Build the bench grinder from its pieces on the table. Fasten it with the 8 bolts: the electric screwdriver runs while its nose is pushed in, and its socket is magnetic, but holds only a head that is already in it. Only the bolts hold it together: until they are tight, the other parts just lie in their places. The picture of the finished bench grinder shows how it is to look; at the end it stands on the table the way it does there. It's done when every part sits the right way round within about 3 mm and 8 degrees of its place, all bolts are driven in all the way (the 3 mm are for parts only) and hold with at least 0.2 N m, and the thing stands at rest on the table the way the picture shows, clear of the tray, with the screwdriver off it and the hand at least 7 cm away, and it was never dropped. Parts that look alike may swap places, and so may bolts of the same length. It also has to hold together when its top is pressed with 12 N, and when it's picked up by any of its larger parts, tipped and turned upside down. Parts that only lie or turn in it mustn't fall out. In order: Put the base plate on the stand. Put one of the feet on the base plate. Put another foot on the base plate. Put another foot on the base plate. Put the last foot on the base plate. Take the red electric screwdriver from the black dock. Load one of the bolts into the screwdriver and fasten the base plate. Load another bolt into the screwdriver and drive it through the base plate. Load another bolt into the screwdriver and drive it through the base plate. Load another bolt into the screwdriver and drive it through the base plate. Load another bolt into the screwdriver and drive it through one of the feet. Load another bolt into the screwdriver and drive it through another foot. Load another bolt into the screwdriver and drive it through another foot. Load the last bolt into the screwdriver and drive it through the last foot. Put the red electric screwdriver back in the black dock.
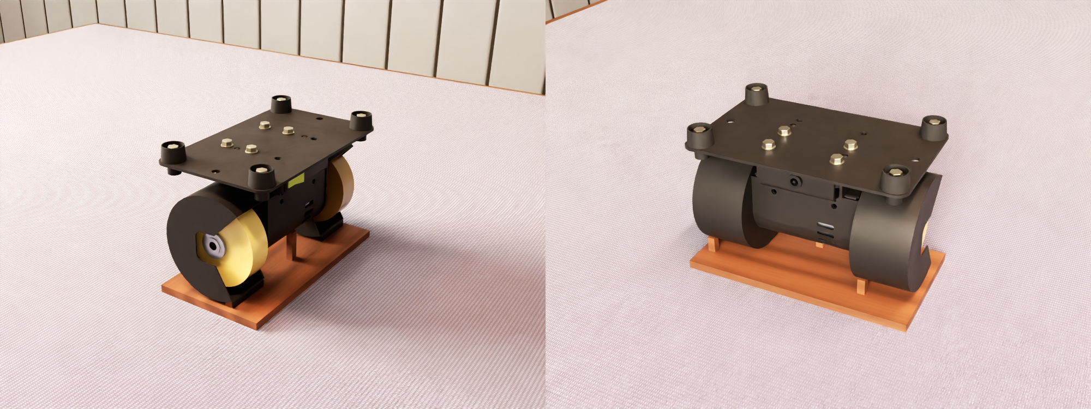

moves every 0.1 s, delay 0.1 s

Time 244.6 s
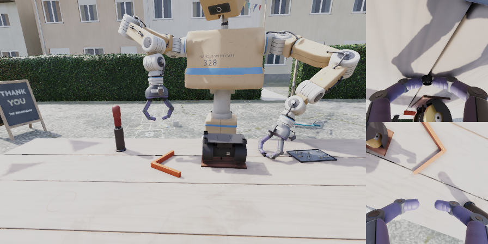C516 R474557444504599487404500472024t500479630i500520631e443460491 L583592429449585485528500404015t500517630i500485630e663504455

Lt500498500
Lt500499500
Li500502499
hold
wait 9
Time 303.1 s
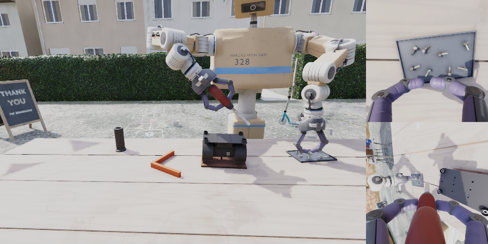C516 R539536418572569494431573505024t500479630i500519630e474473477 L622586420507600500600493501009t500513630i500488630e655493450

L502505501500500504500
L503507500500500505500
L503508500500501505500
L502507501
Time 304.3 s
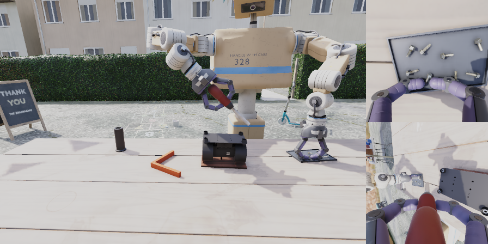C516 R539535418572569494432573505024t500479630i500519630e474473477 L622593419500600500600500500007t500512627i500489628e657498451

Lt500493499i500510497
Lt500489496i500516492
Lt500491497i500515493
Lt500493498i500513494
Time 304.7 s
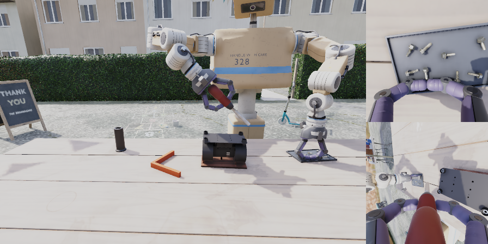C516 R539536418572569494431573505024t500479630i500519630e475474477 L622594419500600500600500500000t500506624i500495624e657498451

hold
L502507504500500500500t500492498
hold
hold
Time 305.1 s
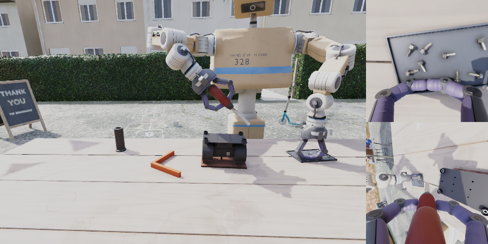C516 R539536418572569494432573505024t500479630i500519630e475474477 L622594419500600500600500500000t500506624i500495625e658498451

Li500514494
L501506504
L501503504
L501501504t500491497i500514493
L501498504i500515492
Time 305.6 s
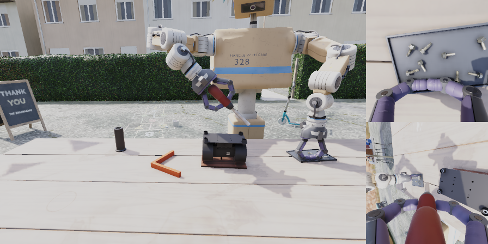C516 R539536418572569494431573505024t500479630i500519630e474474477 L622593419500600500600500500000t500506625i500495626e658498451

L501495503t500490496
L502493503t500490495i500516490
L502487502t500489494i500517489
L502479502t500489493
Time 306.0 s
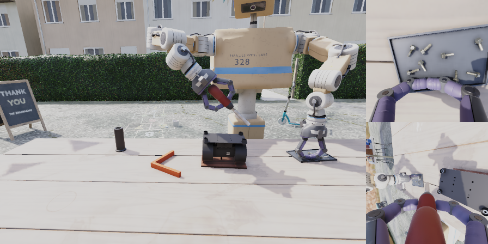C516 R539536418572569494431573505024t500479630i500519630e474473477 L622591420500600500600500500000t500505627i500495628e659496450

L501504502i500518488
L501514502t500488492
hold
hold
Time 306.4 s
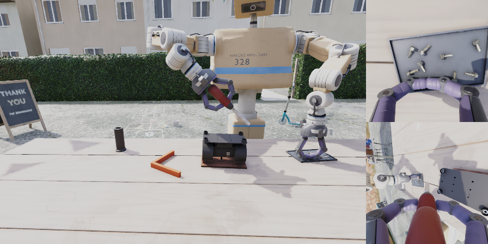C516 R539536418572569494431573505024t500479630i500519630e474473477 L622592420500600500600500500000t500505628i500495629e659497450

Lt500488492i500519487
hold
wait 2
L501490502
L501479502
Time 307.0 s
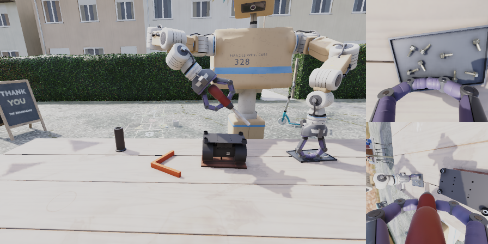C516 R539536418572569494432573505024t500479630i500519630e474473477 L622591420500600500600500500000t500505628i500495629e660496450

L501481502
hold
hold
hold
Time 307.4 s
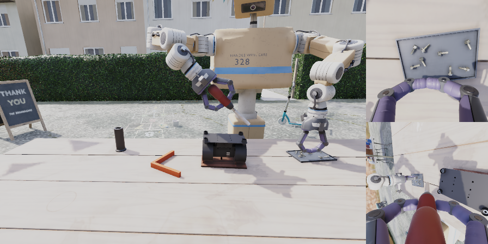C516 R539535418572569494432573505024t500479630i500519630e474473477 L622586420500600500600500501000t500505628i500495629e661494449

L501498502
hold
hold
L501499501
hold
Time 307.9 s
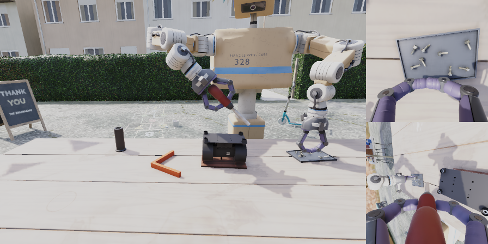C516 R539536418572569494431573505024t500479630i500519630e474473477 L622586420500600500600500501000t500505628i500495629e661494449

hold
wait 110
L501498503500499500500
L500496506500497500500t500493495i500512492
L499495509500494500500t500503500i500500499
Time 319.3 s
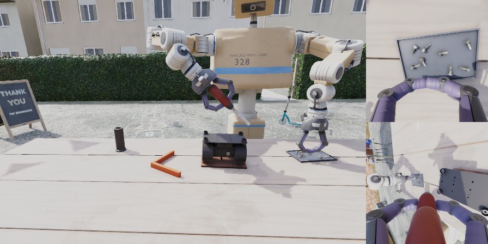C516 R539536418572569494432573505024t500479630i500519630e474473477 L622585420500600500600500502000t500505628i500495629e661494449

L499497511500492500500t500508501i500493501
L499500511500492500500i500493502
L500502508500495500500t500505501
L501502505500497500500i500497501
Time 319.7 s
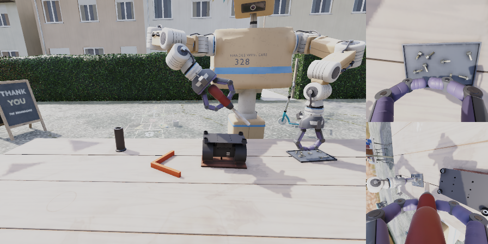C516 R539536418572569494432573505024t500479630i500519630e474473477 L621585424500600500599500512006t500512629i500490630e663495449

hold
hold
L501499502
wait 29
L502499502
L502502502
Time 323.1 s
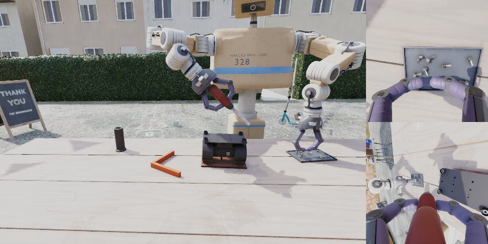C516 R539536418572569494431573505024t500479630i500519630e474473477 L621586425500600500599500514009t500513630i500488631e663496450

L502505503
L502507503500501501500
L502507502
L501506502
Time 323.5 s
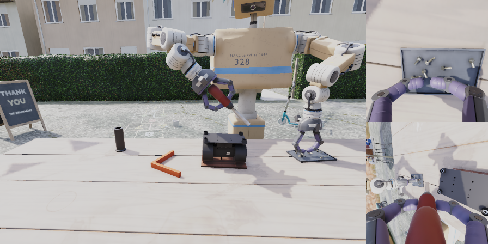C516 R539536418572569494431573505024t500479630i500519630e474473477 L622589425500600500599500513009t500513630i500488631e664497450

L500505502
L500505502500500500500
L500505502
L500506502
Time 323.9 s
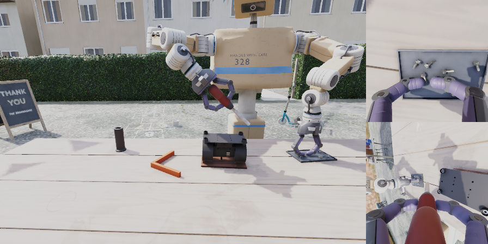C516 R539535418572569494431573505024t500479630i500519630e474473477 L621592425500600500599500513007t500513630i500489629e663499451

L501507502
L502508502i500496504
L502510502
L501509502t500498501i500502500
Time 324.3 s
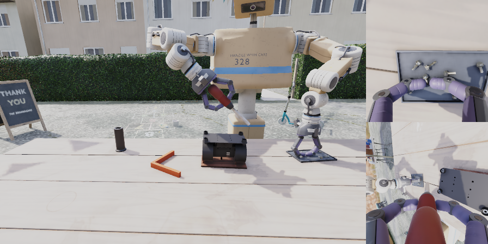C516 R539535418572569494431573505024t500479630i500519630e474473477 L621593426500600500599500513005t500512627i500490628e662500451

Lt500493499i500509497
Lt500489496i500516492
Lt500491497i500515492
Lt500491497i500515493
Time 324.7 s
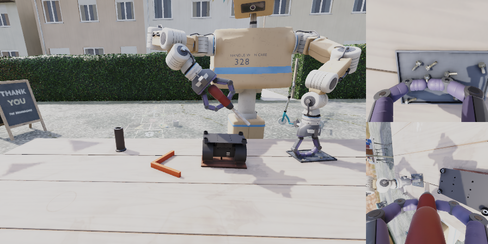C516 R539536418572569494432573505024t500479630i500519630e475474477 L621593425500600500599500513000t500509625i500493625e662500451

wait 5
L502504502
L502501502
L502498502i500515492
L502496502t500491496
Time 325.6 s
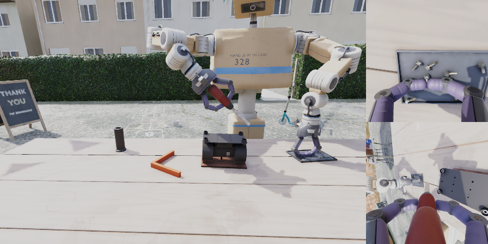C516 R539536418572569494431573505024t500479630i500519630e474474477 L621593425500600500599500513000t500508626i500493627e662500451

L502494503t500491495i500515490
L501491503t500489494i500518489
L501484502i500518488
L501479501
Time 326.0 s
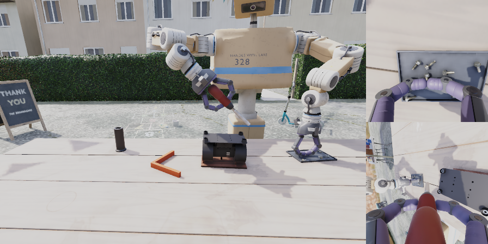C516 R539535418572569494431573505024t500479630i500519630e474473477 L621590426500600500599500513000t500508627i500493628e664498450

L502484501t500489493
hold
L501498501
hold
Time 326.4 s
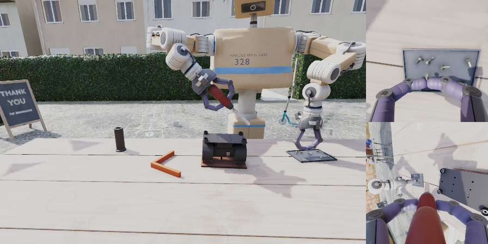C516 R539535418572569494432573505024t500479630i500519630e474473477 L622585426500600500599500513000t500508628i500493629e665496450

hold
Li500518486
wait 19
R503498501 L501497501500499500500e497495499
R506499501 L500495501501498501500
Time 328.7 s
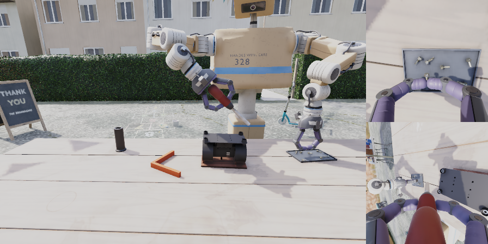C516 R540536418572569494431573505024t500479630i500519630e474474477 L621585426500600500599500514000t500508628i500493629e664495449

R508501501 L499492500503495503500e499492498
R510501501 L499489499505491505500
R514502500 L496488497507486508500e501492498
R519503500 L492489495508481510500
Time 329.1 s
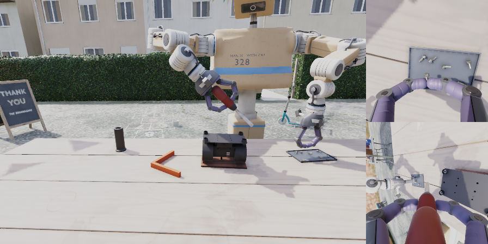C516 R544537417572569494431573505024t500479630i500519630e476475476 L620582425492599507596506528000t500508628i500493629e666492449

R522505500 L489490493509479511500
R522507500 L487493493510479511500
R525508499 L486494493511478512500
R527507499 L487495494511477512500
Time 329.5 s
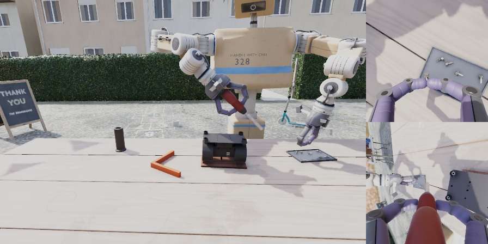C516 R554541416572569495431573505024t500479630i500519630e481478472 L613578421472595516580513559000t500508628i500493629e665493449

R526508500 L488497494510478512500
R524510500 L486498495509478512500
R522511501 L485499494509478512500
R520510502 L486500493510478512500
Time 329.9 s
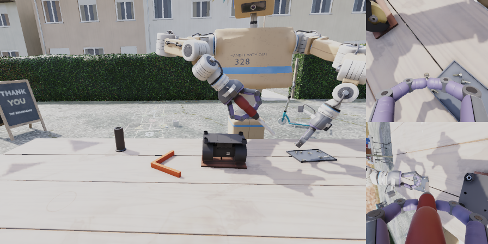C516 R564546415572569495431573505024t500479630i500519630e486481468 L606578417451585517553514584000t500507628i500493629e666499451

R518510502 L486500493510478512500
R516509501 L486500495510478512500
R512507501 L488499496509480510500
R510507502 L489499497507483509500
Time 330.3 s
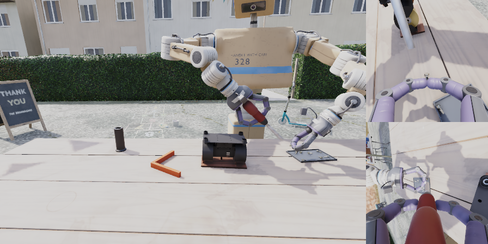C516 R571551415572569494431573505024t500479630i500519630e491485466 L600578414433573511522505597000t500507628i500493629e667506453

R508505502 L492499499505488507500
R506503501 L495499500503492504500
R504501501 L498499501501496502500
R503501501
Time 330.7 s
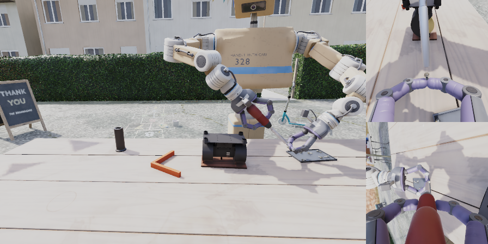C516 R574553415572569494431573505024t500479630i500519630e493486465 L597578412427568505508501600000t500507628i500493629e670510455

R502500501 L500498503500500501500
hold
hold
hold
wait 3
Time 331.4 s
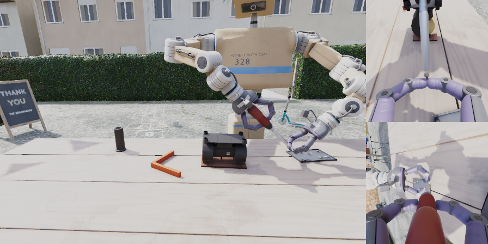C516 R574554415572569494431573505024t500479630i500519630e494487465 L597578413427568506508501600000t500508628i500493629e670510455

hold
hold
hold
hold
hold
hold
Li500518485
hold
hold
hold
hold
hold
hold
hold
hold
hold
hold
hold
hold
hold
hold
Lt500490494
hold
hold
hold
hold
hold
hold
hold
hold
hold
hold
hold
hold
hold
hold
Li500519485
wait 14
R500500501
R500502501
R500503502 L501497502
R500503502
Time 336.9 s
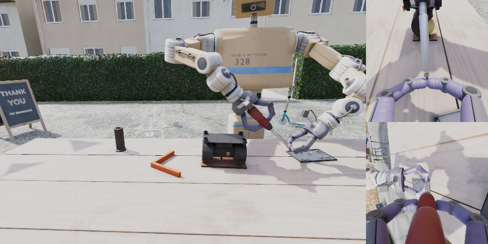C516 R574555415572569494431573505024t500479630i500519630e494487465 L597578412427568506508501600000t500508628i500493629e670510455

R500501502
R501500502
R501499501
Li500519484
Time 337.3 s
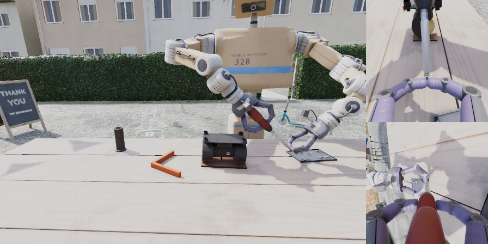C516 R575556415572569494431573505024t500479630i500519630e494488465 L597578412427568506508501600000t500508628i500493629e670510455

R501498502
R501499502499498501500
R501499502495495501500
R500499502491492501500
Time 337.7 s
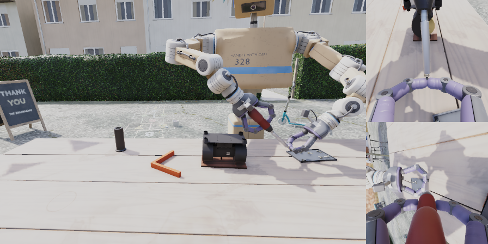C516 R575556415572569495431572500024t500479630i500519630e495488464 L597578412427568506508501600000t500508628i500493629e670510455

R500499501490491501500
R501498501490490500500
R502498501490490500500
R502498501490491501500
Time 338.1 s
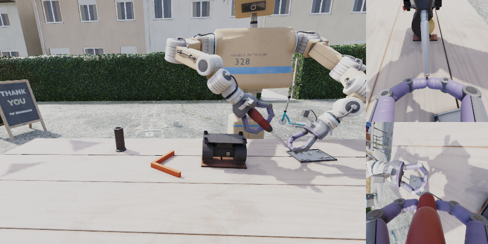C516 R575557415572569495432570480024t500479630i500519630e495486464 L597578412427568506508501600000t500508628i500493629e670510455

R501498502490491501500
R501499502490490501500
R501499502490490501500
R501499502491491501500
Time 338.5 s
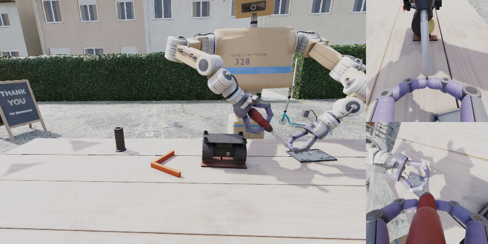C516 R575556415572569495435564459024t500479630i500519630e495485464 L597578412427568506508501600000t500508628i500493629e670510455

R500500501491491500500
R501499500490491500500
R501498501490491501500
R501498502490491501500
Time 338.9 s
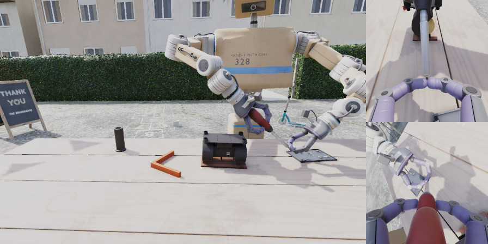C516 R575557415572569495441557442024t500479630i500519630e496484464 L597578412427568506508501600000t500508628i500493629e670510455

R501499502490490501500
R501499502490490501500
R500498501490491500500
R500498501490491501500
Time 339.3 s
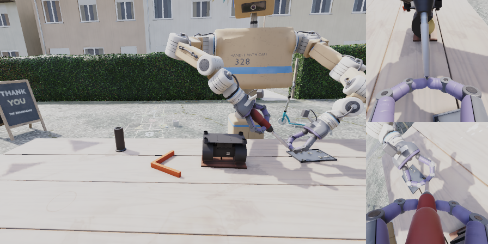C516 R575557415572569495451546426024t500479630i500519630e496483463 L597578412427568506508501600000t500508628i500493629e670510455

R500498501490491501500e506493497
R500498501492492501500 Le499497498
R500497501495496500500
R499498502
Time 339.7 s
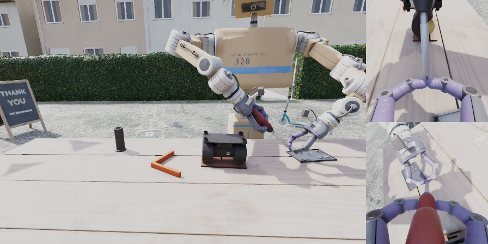C516 R575557415572569495459536416024t500479630i500519630e497481463 L597578412427568506508501600000t500508628i500493629e671510455

hold
hold
hold
hold
hold
hold
hold
hold
hold
hold
hold
hold
hold
hold
hold
hold
hold
hold
Lt500490494
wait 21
Lt500494497i500512492
Lt500499500i500501500
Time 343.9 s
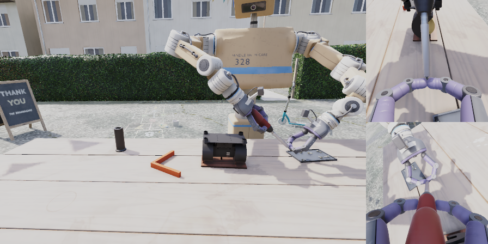C516 R575557415572569495459536416024t500479630i500519630e496481463 L597578412427568506508501600000t500508628i500493629e671510455

Lt500502500i500498500
hold
hold
hold
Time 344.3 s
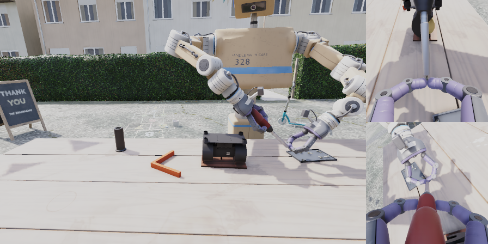C516 R575557414572569494459536416024t500479630i500519630e496481463 L597578412427568506508501600001t500509628i500492629e671510455

hold
hold
R499496501 Lt500501500i500498500
R496493501
R492490501500500501500 Lt500501500
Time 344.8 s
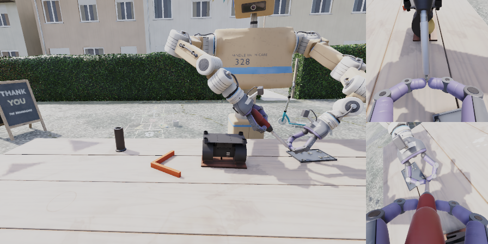C516 R574556414572569494459536416024t500479630i500519630e496480463 L597578412427568506508501600003t500510628i500490629e671510455

R488486502501501502500
R485483502502504503500 Lt500501501i500499501
R485481501503507504500 L500499503t500502501i500498501
R485481502504509507500 L501498503501500499500
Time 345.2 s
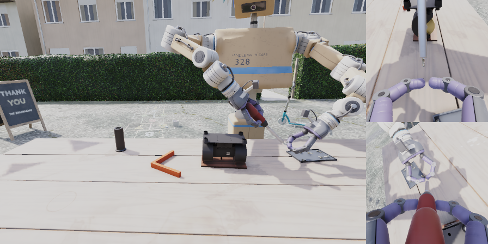C516 R568550414569572492452537420024t500479630i500519630e491474465 L597578413427568506508501600005t500511629i500489629e671510455

R486483502506511509500 L502495503503500498500t500502501
R488483501506513509500 L505491504506501496500i500499501
R489483500506513509500 L509489506509502493500
R489483500507513510500 L511486508512502491500
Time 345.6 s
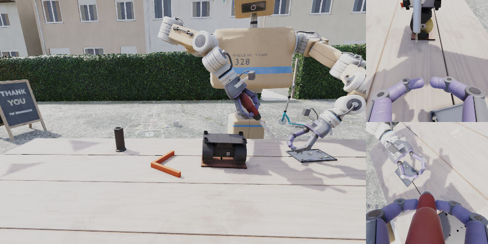C516 R562543414557581487434536434024t500479630i500519630e490466467 L599576413431571513510492599009t500513630i500488630e666504453

R490484500506512510500 L512483509514502490500
R491486500506512509500 L513481508513502489500
R490485500506512509500 L517481511512503487500
R490484500506513510500 L522484516513504486500
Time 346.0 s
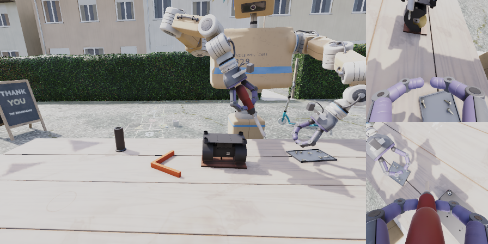C516 R557537414543589486419531451024t500479630i500519630e494458467 L605570416444578529510471595009t500513630i500488631e652493450

R491483500506513510500 L525489517510505486500
R490483499507513510500 L527494518507506485500
R489484498507513510500 L527500517503506485500
R488484498506513510500 L527506517498506486500
